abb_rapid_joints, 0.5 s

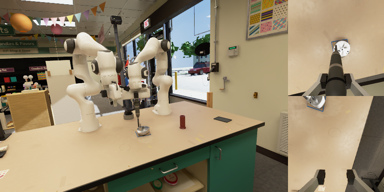R joints 4 -9 11 136 5 53 -85, 521 -229 1050, 0 4 -100, 99 12 0, 42. L joints 83 -3 -30 138 -2 44 -145, 347 -28 987, 0 0 -100, 34 94 0, 32. Camera 1318 -375 1227, -91 38 -18, 40 91 -7
T_ROB_R: MoveAbsJ [3.7,-9.3,11.3,135.8,4.6,52.8,-84.9], vmax, fine, tool0;
T_ROB_R: g_MoveTo 41.6;
T_ROB_L: MoveAbsJ [83.0,-2.7,-29.5,138.5,-1.7,43.9,-145.2], vmax, fine, tool0;
T_ROB_L: g_MoveTo 31.7;

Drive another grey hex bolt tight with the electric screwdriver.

T_ROB_R: MoveAbsJ [3.7,-9.3,11.4,135.8,4.1,52.8,-84.3], vmax, fine, tool0;
T_ROB_L: MoveAbsJ [83.0,-2.4,-29.6,139.1,-1.6,42.7,-145.5], vmax, fine, tool0;
T_ROB_L: g_MoveTo 21.4;
